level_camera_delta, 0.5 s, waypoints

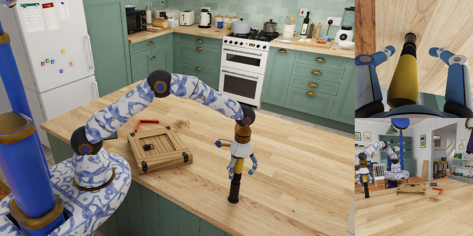R 250 710 830, 3 100 0, 71 -2 70, 78, tips 0 -52 147, 38 22 146, -38 22 147. Base. Camera 868, 0 49 87, 100 0 0

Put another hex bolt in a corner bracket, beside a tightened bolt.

R500470500500500500502t500504500i503502500m497502500 B500500500
